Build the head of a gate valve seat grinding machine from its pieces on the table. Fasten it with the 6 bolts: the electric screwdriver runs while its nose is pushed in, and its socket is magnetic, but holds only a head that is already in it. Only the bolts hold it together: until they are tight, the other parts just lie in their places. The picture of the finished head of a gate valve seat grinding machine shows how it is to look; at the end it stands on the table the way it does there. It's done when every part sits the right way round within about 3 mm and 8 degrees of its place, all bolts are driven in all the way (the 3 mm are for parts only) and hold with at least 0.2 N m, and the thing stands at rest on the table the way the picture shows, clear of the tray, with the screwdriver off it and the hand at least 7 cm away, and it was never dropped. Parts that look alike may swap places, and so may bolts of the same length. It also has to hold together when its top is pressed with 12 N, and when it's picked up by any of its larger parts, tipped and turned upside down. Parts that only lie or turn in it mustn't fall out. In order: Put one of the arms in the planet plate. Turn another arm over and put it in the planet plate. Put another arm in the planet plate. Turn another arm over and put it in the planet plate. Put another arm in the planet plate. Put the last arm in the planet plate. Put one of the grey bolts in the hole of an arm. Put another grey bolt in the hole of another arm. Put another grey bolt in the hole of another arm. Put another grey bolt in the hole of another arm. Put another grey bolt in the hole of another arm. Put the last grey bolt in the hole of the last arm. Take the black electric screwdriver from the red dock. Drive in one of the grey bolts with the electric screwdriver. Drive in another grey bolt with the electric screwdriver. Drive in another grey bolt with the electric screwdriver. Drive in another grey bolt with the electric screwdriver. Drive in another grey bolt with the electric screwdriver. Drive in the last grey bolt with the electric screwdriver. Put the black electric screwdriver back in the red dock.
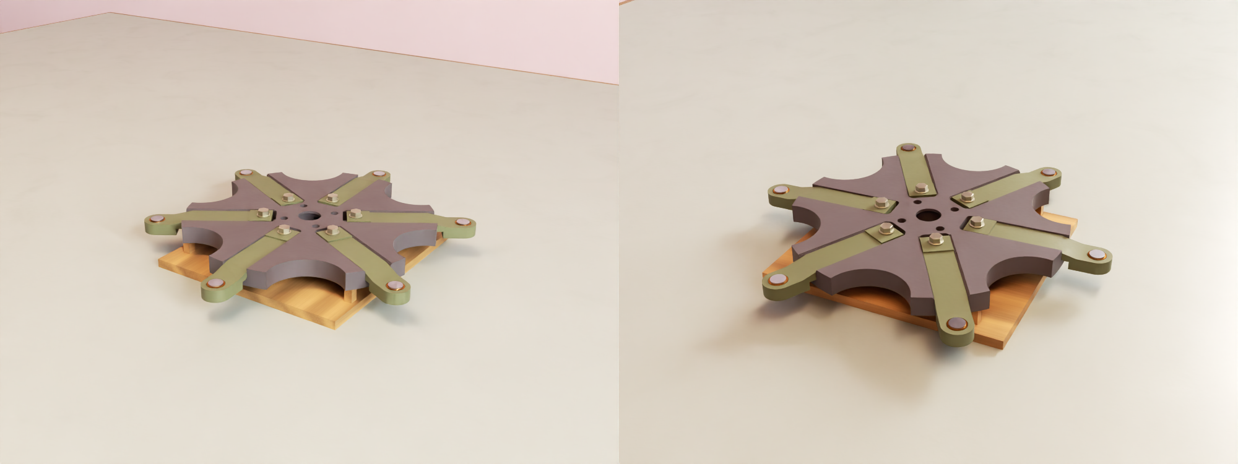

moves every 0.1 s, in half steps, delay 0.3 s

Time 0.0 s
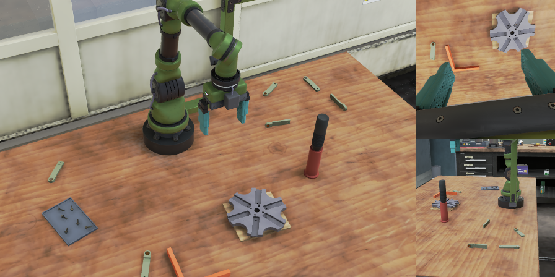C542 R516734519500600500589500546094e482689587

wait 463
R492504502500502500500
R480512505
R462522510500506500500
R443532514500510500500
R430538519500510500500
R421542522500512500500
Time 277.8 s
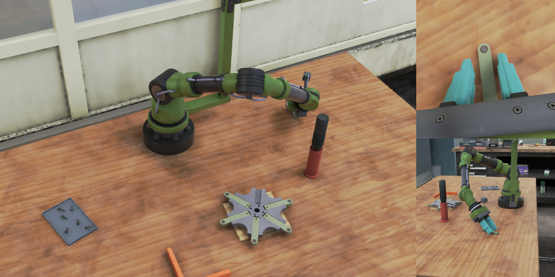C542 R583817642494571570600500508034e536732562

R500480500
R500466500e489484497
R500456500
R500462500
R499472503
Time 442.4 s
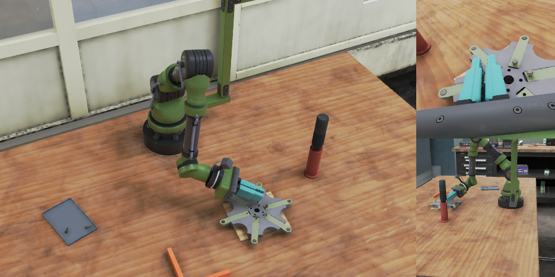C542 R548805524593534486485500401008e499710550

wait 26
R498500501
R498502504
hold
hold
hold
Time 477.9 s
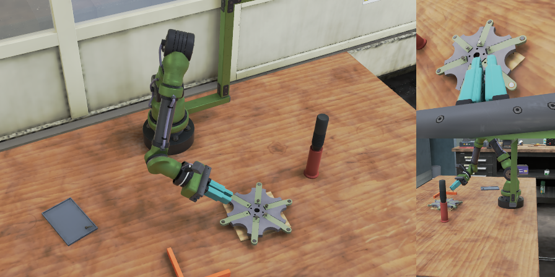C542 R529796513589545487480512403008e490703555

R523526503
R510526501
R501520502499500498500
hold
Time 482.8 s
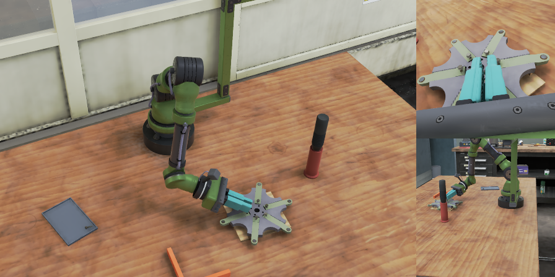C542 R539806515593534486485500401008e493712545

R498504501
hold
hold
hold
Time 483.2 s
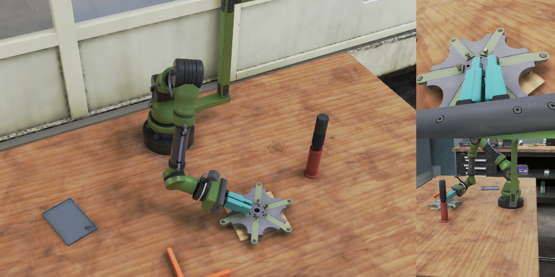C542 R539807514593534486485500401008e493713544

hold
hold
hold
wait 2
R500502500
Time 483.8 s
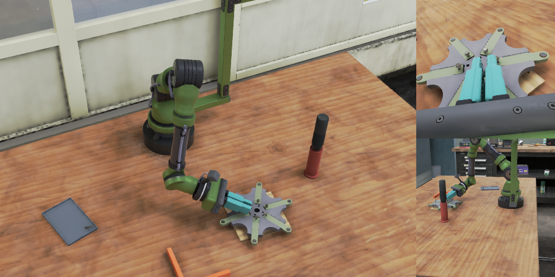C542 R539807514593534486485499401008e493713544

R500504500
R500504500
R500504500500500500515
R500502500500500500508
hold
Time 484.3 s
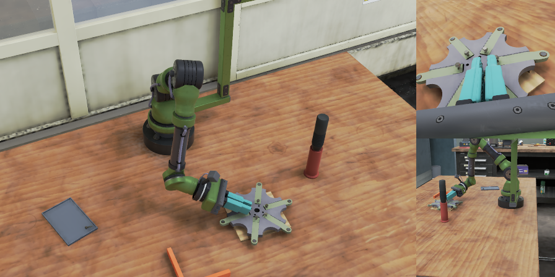C542 R539808514593534486485500401008e493714544

hold
hold
hold
hold
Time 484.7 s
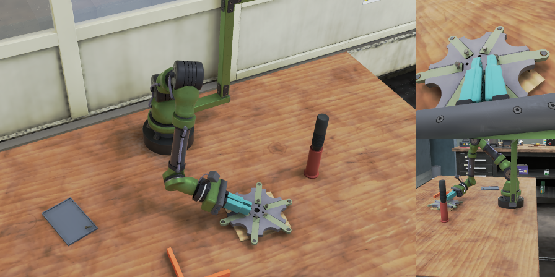C542 R539808514593534486485499401016e493714544

hold
hold
hold
hold
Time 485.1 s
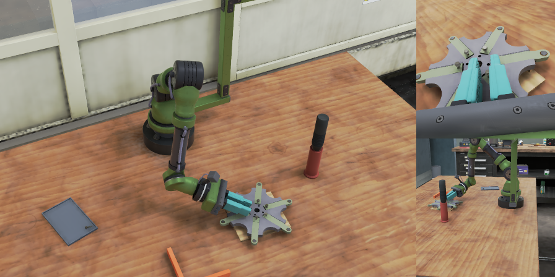C542 R539808514593534486485500401016e493714544

hold
hold
hold
hold
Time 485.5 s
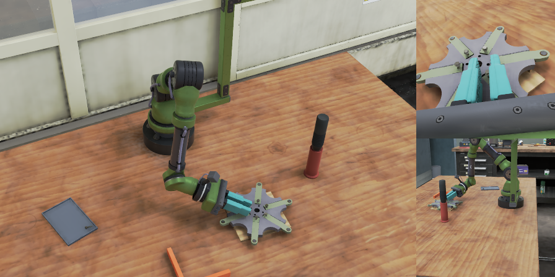C542 R539808514593534486485500401016e493714544

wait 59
R500496500
R500482500
R496472500497498502500
R488468500490496506500
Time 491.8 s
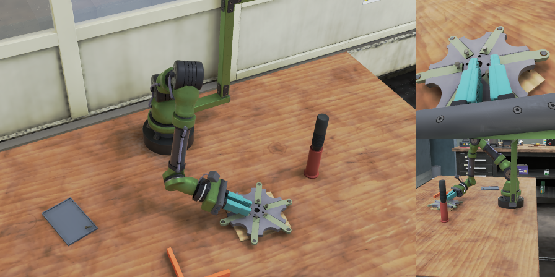C542 R539808514593534486485500401016e493714544

R476472498481490511500
R459480496466484517500
R443488493454478524500
R433494492445472529500
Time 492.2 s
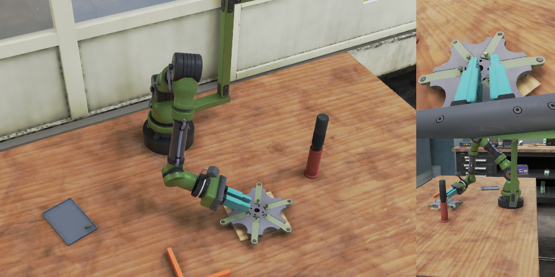C542 R537802514592536486487494401016e491708549

R431496491443466530500
R429496492443464530500
R429496492444462532500
R427498493446460531500
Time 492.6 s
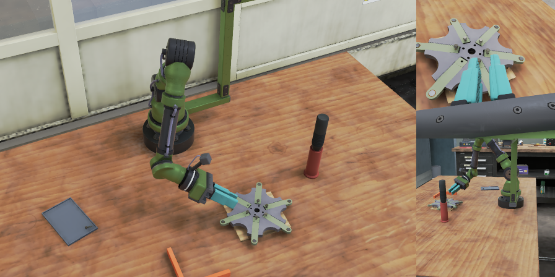C542 R524800513587548487509459409016e486702555

R427498493448456530500
R429498492451454531500
R431498491452452530500
R431500491454450529500
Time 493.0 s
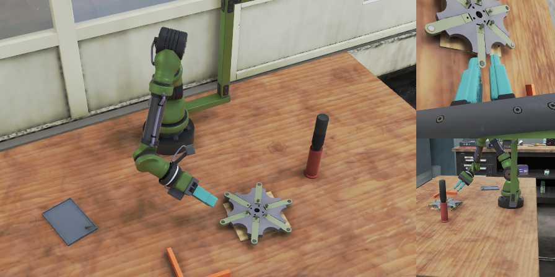C542 R508799511577562488544433440016e481699559

R429500492457448529500
R429500492460446530500
R429500492461444529500
R429500492463444528500
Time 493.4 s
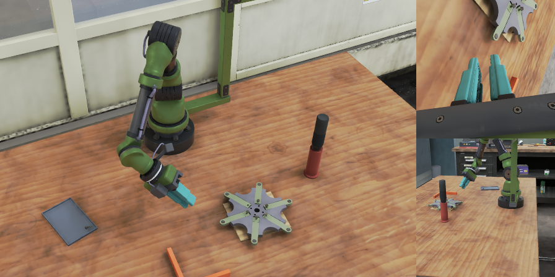C542 R491799509565576490576435493016e477697562

R430500494465442527500
R431502491468440528500
R431502491472438528500
R429504492474436527500
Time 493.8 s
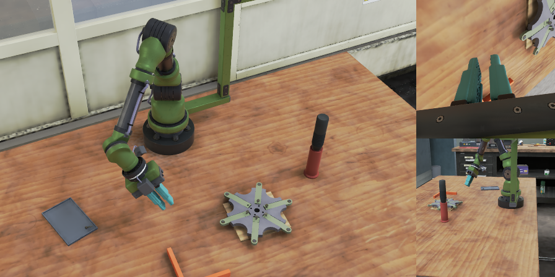C542 R475798508551586492579457543016e473697563

R429506492475434526503
R429506492478434526500
R429508492481434527500e491506489
R428510495484432525500
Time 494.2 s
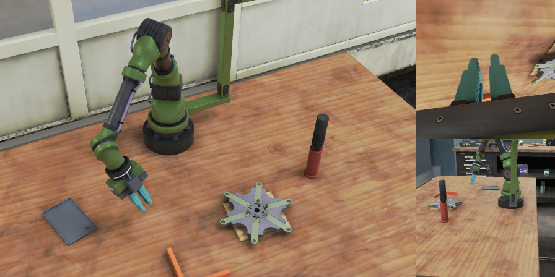C542 R462799506538592494559481578016e470697562

R430512494486432524496
R427514493489432525500
R430514494493432525500
R436512493497436523500
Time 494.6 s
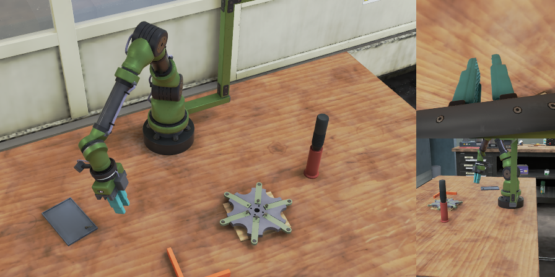C542 R444801505520598497508502600019e467699560

R446514494498446517500
R459512496499458514500e476508495
R471512498499472510500
R486514499500486504500e484504500
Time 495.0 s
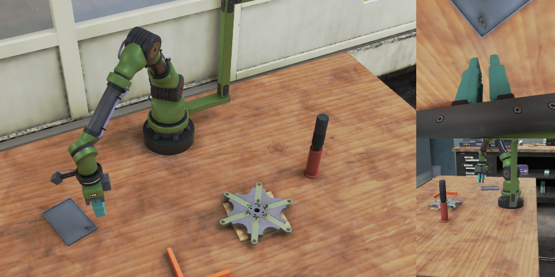C542 R432804503506600499466503594015e463702556

R496514500501494502500
hold
hold
hold
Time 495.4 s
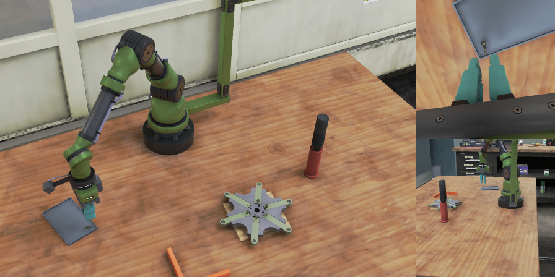C542 R427807503500600500449500586015e459703556

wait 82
R500502500500500500503
R495508496
R489518493e480510493
R482526489
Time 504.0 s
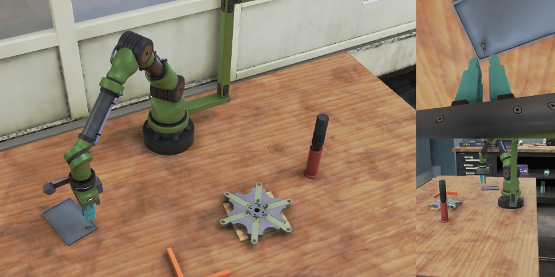C542 R427807503500600500449500586015e459703556

R480528489500500500503
R485526490500500500496
R492520493
R495516496
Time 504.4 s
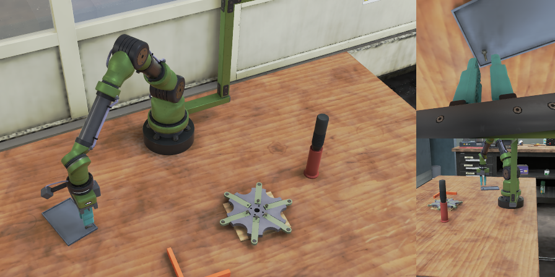C542 R424812502500600500449500586019e455706553

R497516499498500501505
R500514500
R500512500
hold
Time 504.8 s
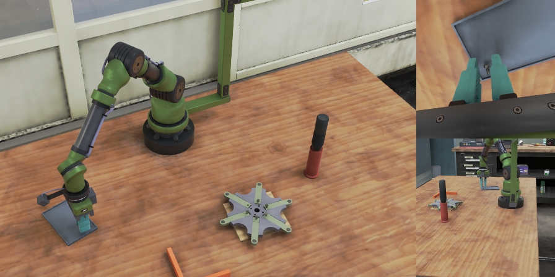C542 R422816500500600500449500586014e453709551

hold
R500500500500500500486
hold
hold
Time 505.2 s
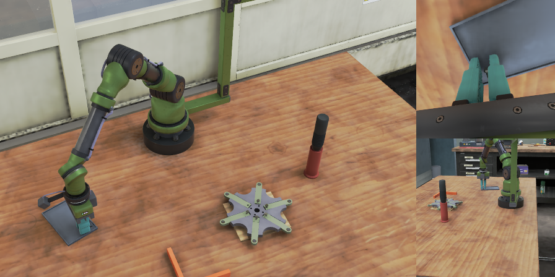C542 R422818500500600499449500586014e453709550

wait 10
R498500501
R496498505
R495498507
R497500506500500500514
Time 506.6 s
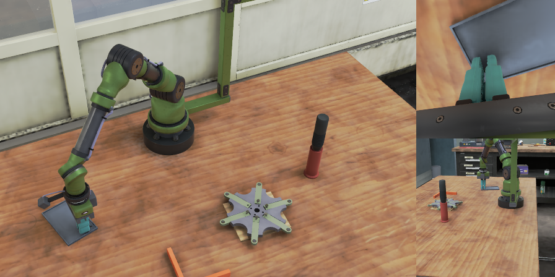C542 R422818500500600500449500586008e453709550

R499502503500500500507
hold
hold
hold
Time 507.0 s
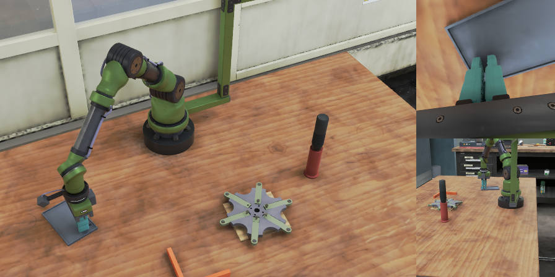C542 R421818502500600500449500586008e453709551

R500502500502500496500
R499502498506500490500
R499504498507500489500
R499506498505500493500
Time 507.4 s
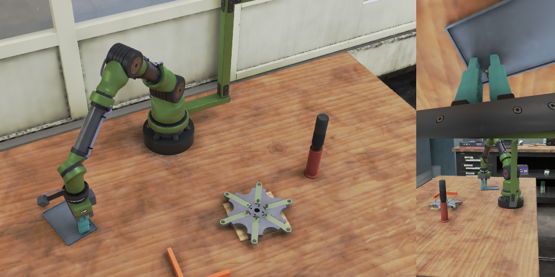C542 R421818502501600500449500586015e452709551

R499504498501500495500
R500504500501500497500
hold
R500504500500500500485
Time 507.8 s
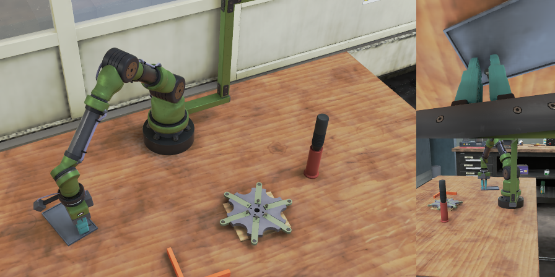C542 R421818501507600504449500586015e449712549

hold
hold
hold
hold
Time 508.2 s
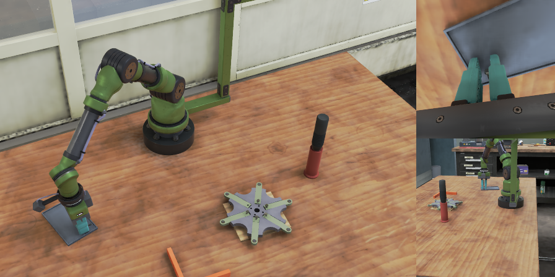C542 R421818501507600504449500586011e449712549

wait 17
R502502499
R502490499
R504478500
R515466503498498501500
R534464503496494500500
R557460502492490502500
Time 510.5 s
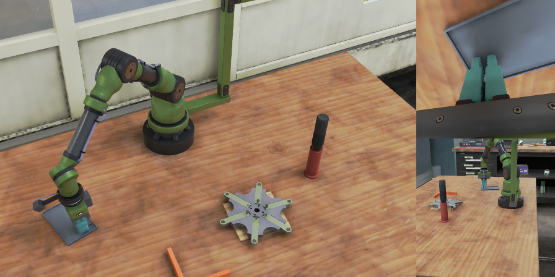C542 R421817501507600504449500586008e450711550

R575460503489488502500
R587458503486486503500
R593456505486484503500
R596456507486484503500
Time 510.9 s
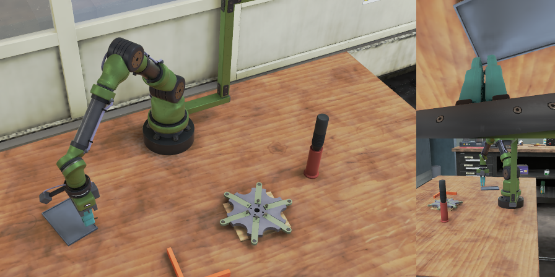C542 R430809502506600500445504583008e457703557

R596460507484482504500
R596464507482480505500
R599466508481480506500
R599468508479480507500
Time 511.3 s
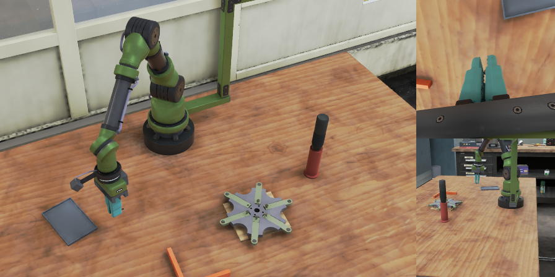C542 R453799503503599487433512574008e467694570

R600472510477478508500
R603478510475476512500
R605482511473476513500
R601484511474478515500
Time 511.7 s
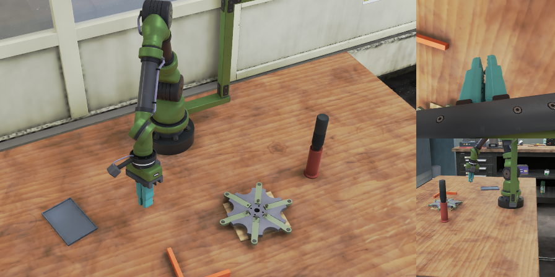C542 R475792505500596472422518560008e474689583

R597488512472478516500
R588494512472480516500
R579498513474484515500
R574502513474486515500
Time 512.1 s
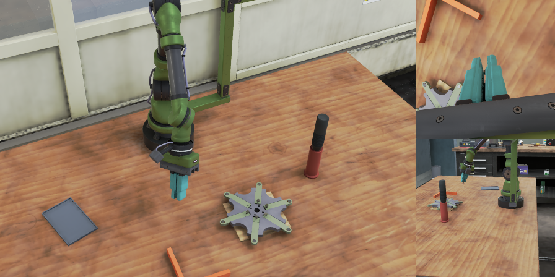C542 R494789507496589455412518544008e478688591

R572508514471488517500
R573510516468488516500
R575518522463488519500
R578528527456490520500
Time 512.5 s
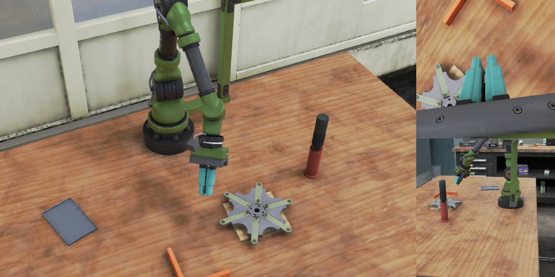C542 R513789511492576436405513528008e482689588

R576534528454492520500
R567534528459494517500
R550534522467496514500
R532532516476498511500
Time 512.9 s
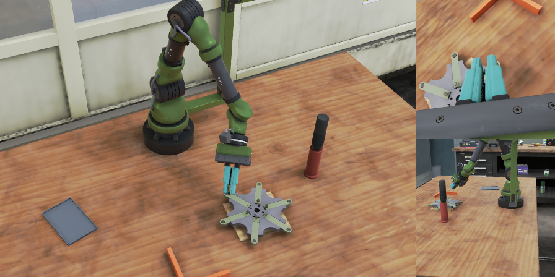C542 R528794515488555418402507518008e500696574

R518530511487498505500
R506526503
R502518499
R500508500501500502500
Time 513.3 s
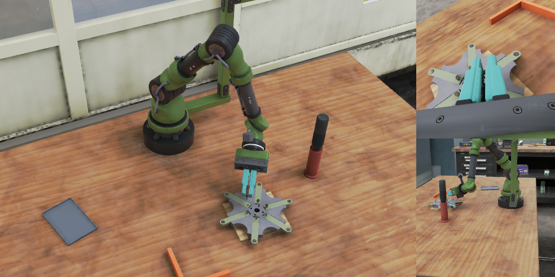C542 R537801520487535407401501515008e520709570

hold
hold
hold
hold
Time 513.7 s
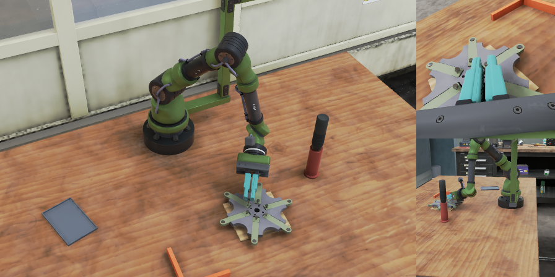C542 R538804520487534407401500514008e522711569

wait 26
R500502500
R500506500
R500506500e504508491
R500506500
R500506500
R500506500
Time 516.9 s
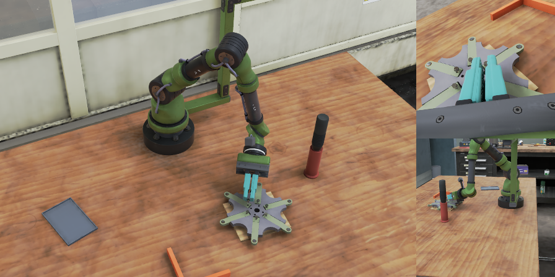C542 R538805520487534407401500514008e522711568

R500504500
R500504500
R500504500
R501504502
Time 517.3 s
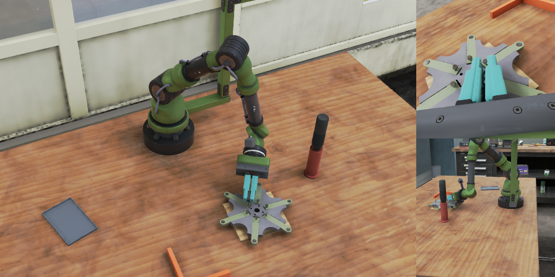C542 R538806520487534407401500514008e522712567

hold
R500502500
hold
hold
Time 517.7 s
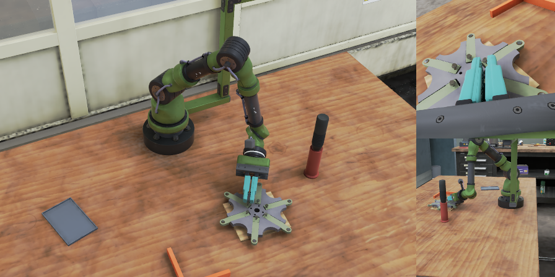C542 R538807520487534407401500514008e523713567

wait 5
R500502500
R500504500
R501504502
R501502502500500500514
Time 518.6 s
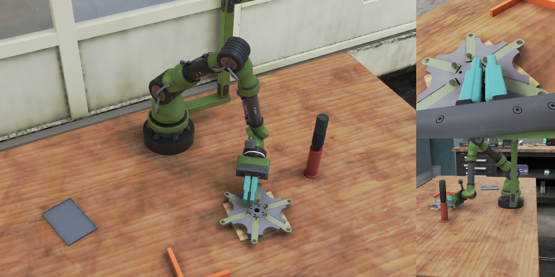C542 R538807520487534407401500514008e523713567

R500502500500500500508
hold
hold
hold
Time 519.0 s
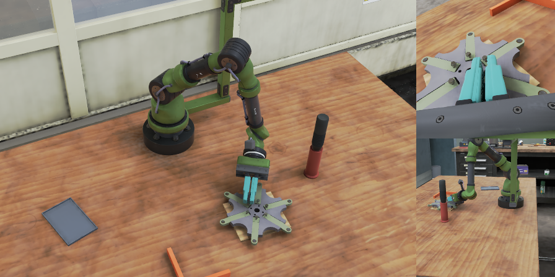C542 R538808520487534407401500514008e524714567

hold
hold
hold
hold
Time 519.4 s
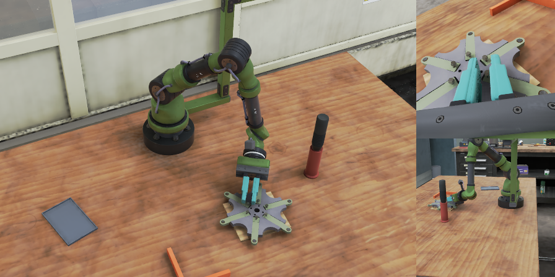C542 R538808520487534407401500514016e524714567

hold
hold
hold
hold
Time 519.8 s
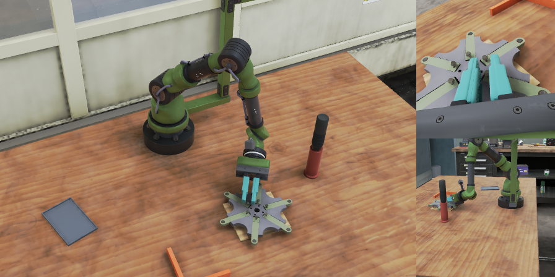C542 R538808520487534407401500514016e524714567

hold
hold
hold
hold
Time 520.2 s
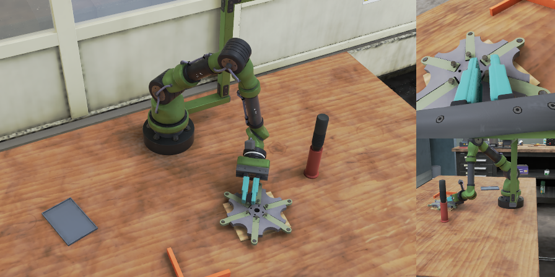C542 R538808520487534407401500514016e524714567

hold
hold
hold
hold
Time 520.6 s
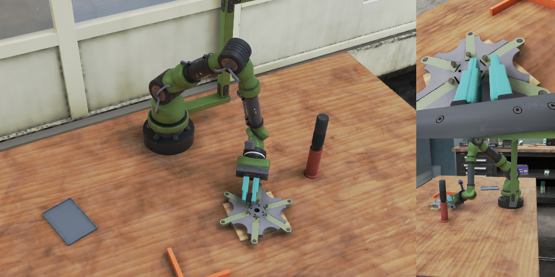C542 R538808520487534407401500514016e524714567

hold
hold
hold
hold
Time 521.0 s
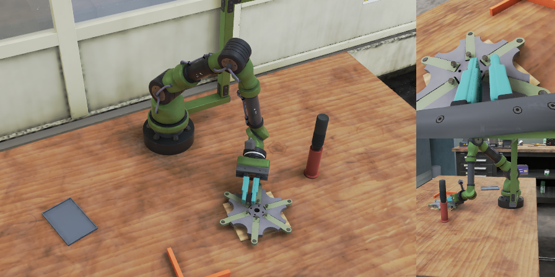C542 R538808520487534407401500514016e524714567

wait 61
R500498500
R500486500
R501474502500500500540
R505464504502502496540
R511458507507504492540
R520454514514506485540
R529452523520508479532
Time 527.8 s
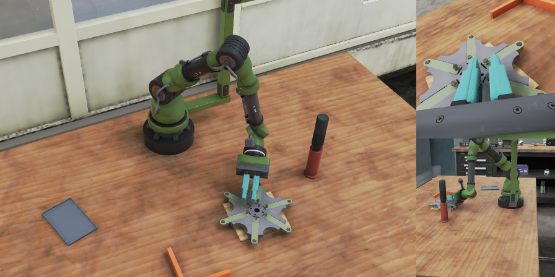C542 R538804521487534407401500514016e520710569

R538446531528512472500
R547442538535516468500
R552436542538520469500
R552434546538520469500
